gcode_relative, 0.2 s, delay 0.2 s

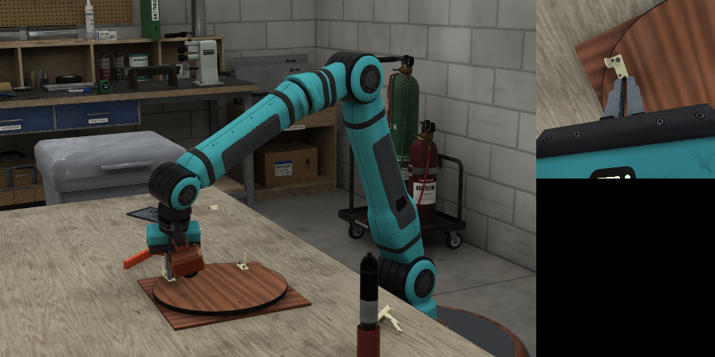R 745 116 43, -4 -31 -95, -99 17 -1, 6. Camera 1220 1724 644, -39 -89 -23, -91 41 -2

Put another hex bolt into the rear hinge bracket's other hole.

G91 G1 X0.3 Y-0.9 Z-2.5 A0.0 B0.0 C0.0 S3.4
